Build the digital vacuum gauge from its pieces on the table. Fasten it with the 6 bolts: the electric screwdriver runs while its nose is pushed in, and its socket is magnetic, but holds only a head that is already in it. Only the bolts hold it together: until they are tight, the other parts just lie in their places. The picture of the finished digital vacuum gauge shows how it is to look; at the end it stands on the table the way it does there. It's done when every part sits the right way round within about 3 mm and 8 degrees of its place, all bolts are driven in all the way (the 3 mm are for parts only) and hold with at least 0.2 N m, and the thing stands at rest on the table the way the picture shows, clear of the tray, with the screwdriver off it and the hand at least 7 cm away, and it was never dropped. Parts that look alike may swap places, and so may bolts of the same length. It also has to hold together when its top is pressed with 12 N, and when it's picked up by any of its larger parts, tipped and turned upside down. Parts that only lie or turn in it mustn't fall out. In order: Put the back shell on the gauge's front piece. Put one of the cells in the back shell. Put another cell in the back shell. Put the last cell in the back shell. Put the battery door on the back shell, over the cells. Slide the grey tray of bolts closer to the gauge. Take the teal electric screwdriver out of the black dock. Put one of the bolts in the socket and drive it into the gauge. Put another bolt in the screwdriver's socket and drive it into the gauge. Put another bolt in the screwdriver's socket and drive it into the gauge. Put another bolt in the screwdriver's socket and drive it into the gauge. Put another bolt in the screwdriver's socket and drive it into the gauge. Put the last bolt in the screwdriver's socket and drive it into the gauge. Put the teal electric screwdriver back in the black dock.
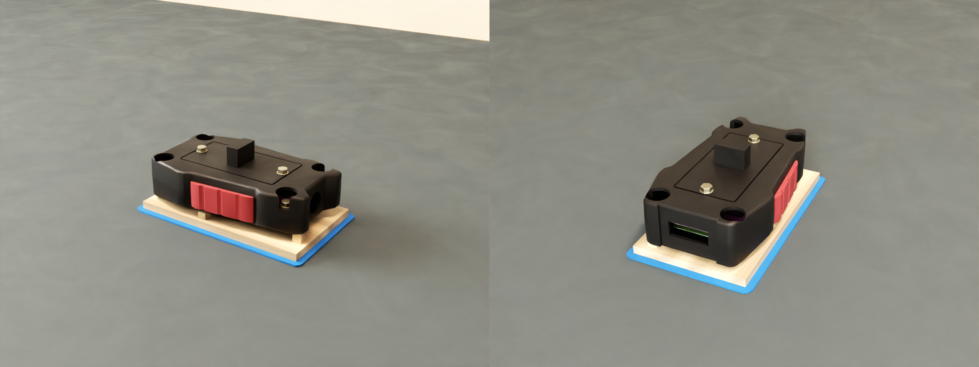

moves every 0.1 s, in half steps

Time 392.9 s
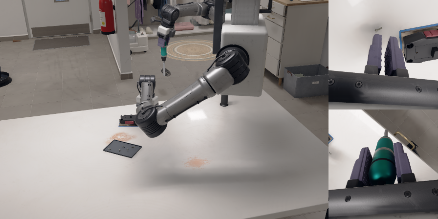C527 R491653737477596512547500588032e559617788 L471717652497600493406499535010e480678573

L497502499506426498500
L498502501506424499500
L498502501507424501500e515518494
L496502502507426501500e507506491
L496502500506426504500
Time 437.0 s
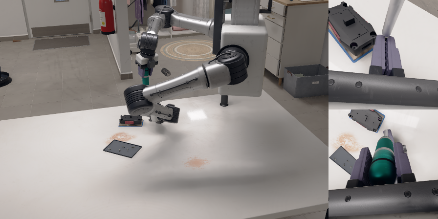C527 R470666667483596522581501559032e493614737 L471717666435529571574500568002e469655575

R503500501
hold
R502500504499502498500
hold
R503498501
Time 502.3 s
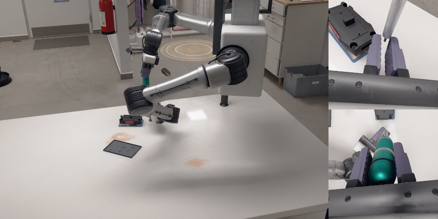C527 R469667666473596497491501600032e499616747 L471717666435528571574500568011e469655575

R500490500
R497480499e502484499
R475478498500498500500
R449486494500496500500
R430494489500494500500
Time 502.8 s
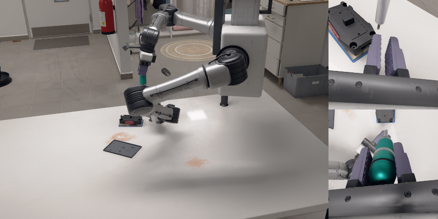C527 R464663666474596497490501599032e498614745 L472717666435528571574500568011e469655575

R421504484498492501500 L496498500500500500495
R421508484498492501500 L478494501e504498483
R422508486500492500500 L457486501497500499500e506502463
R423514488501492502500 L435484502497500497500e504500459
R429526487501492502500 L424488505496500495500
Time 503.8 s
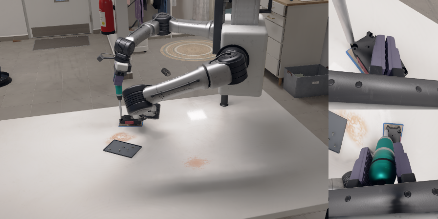C527 R437674660474596494480501598032e490622733 L449715667436533569574501568002e468652569

L498512501
L498508501
L499510498
hold
hold
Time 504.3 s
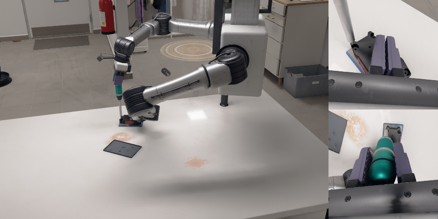C527 R436674660474596494480501598032e490622733 L448716667436532570574501568002e469653569

hold
hold
hold
hold
hold
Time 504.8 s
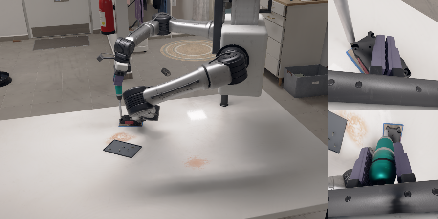C527 R436674660474596494480501598032e490622733 L448716667436532570574501568002e469653569

hold
hold
hold
hold
hold
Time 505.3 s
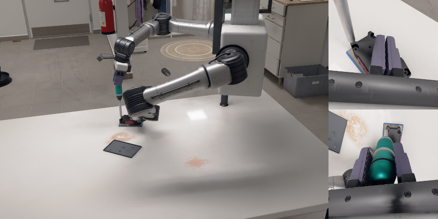C527 R436674660474596494480501598032e490622733 L448716667436532570574501568002e469653569

hold
hold
hold
hold
hold
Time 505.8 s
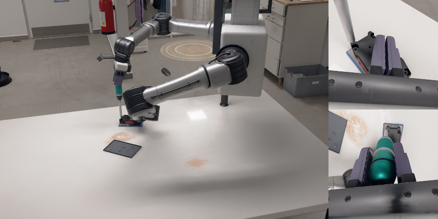C527 R436674660474596494480501598032e490622733 L448716667436532570574501568002e469653569

hold
hold
hold
hold
hold
hold
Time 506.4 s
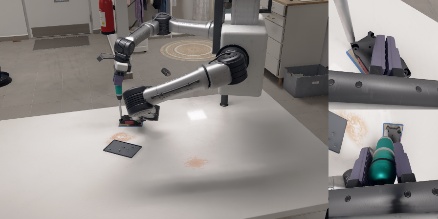C527 R436674660474596494480501598032e490622733 L448716667436532570574501568002e469653569

hold
hold
hold
hold
hold
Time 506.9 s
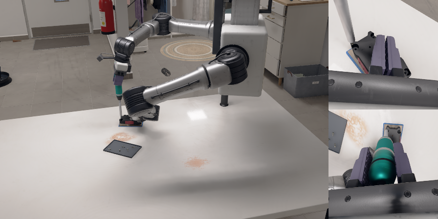C527 R436674660474596494480501598032e490622733 L448716667436532570574501568002e469653569

hold
hold
hold
hold
hold
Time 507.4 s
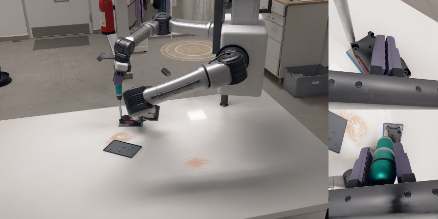C527 R436674660474596494480501598032e490622733 L448716667436532570574501568002e469653569

hold
R503502501
R503512503
R506522504
R505520502
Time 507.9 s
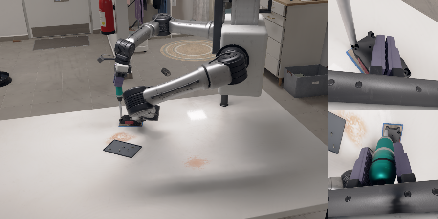C527 R437676661474596494480501598032e491624733 L448716667436532570574501568002e469653569

R503512501
R503506501
R503504501e501496502
hold
hold
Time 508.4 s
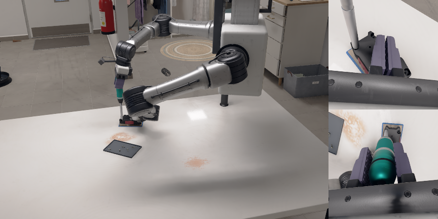C527 R437678661474596494480501598032e491624734 L448716667436532570574501568002e469653569

hold
L504510498
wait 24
R502498499
R499498498
R499500498
R499500498
R499500498
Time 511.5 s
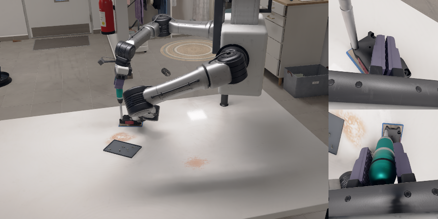C527 R437678661474596494480501598032e491624733 L448716667436532570574501568002e469653569

hold
R499498498
hold
R501500497
hold
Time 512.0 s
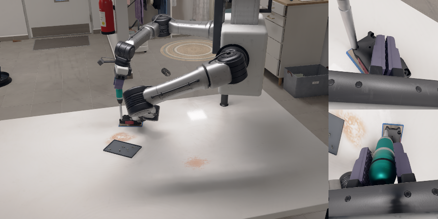C527 R437679661474596494480501598032e490624733 L448716667436532570574501568001e469653569

R502502499
R503500503
R503500503
R503500501
hold
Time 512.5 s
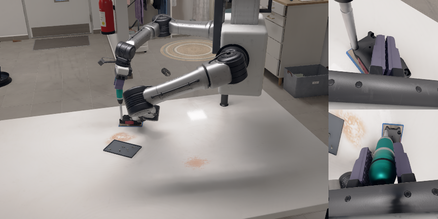C527 R437679661474596494480501598032e491625733 L448716667436532570574501568002e469653569

R502500499
hold
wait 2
Re504564505
hold
hold
